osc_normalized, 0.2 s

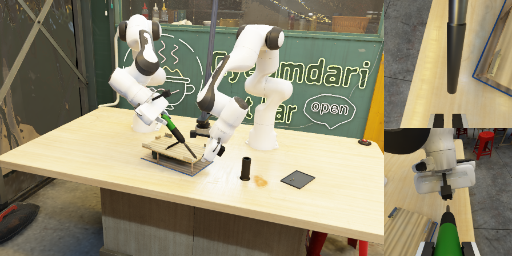R 627 2 285, -9 79 -61, 99 5 -9, 30. L 604 165 133, 8 -47 -88, -99 -17 0, 9. Camera 1814 463 717, -90 -27 -34, -29 96 3

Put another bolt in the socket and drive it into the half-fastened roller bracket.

[-0.100, -0.109, 0.024, -0.111, -0.015, -0.001, 1.00, -0.052, 0.135, 0.030, 0.039, 0.004, -0.001, 0.76]
